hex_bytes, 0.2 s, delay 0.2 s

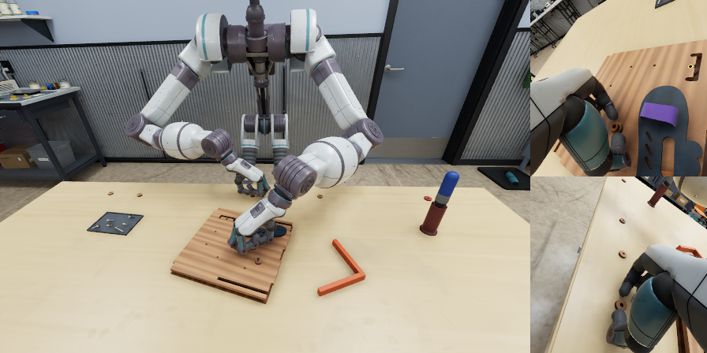R -67 551 757, 0 100 0, 94 0 -34, 13, tips 24 35 133, 26 82 135, 8 54 93. L -49 529 475, 0 100 0, 91 0 42, 14, tips 24 -34 133, 26 -82 135, 9 -54 92. Base. Camera 550, -2 52 85, 100 3 0

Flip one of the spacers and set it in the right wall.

800800800800800800F0E8008437FF8087BD7FB800800800800800800800800800E25800800800800800800800800800800800800
